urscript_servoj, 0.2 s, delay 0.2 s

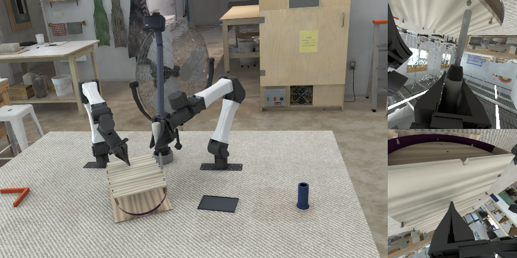R joints 35 -10 118 39 69 1, 284 -67 129, 21 59 -78, -68 66 31, 0. L joints 36 -29 130 5 90 0, 354 84 242, 77 -57 -27, 60 80 1, 29. Camera 1657 535 852, -91 -20 -37, -18 98 -8
servoj([0.6098, -0.1708, 2.0537, 0.6788, 1.1987, 0.0183]) # right
rq_move(255) # right
servoj([0.6325, -0.5139, 2.2641, 0.0954, 1.5671, -0.0071]) # left
rq_move(155) # left

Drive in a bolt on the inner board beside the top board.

rq_move(189) # left
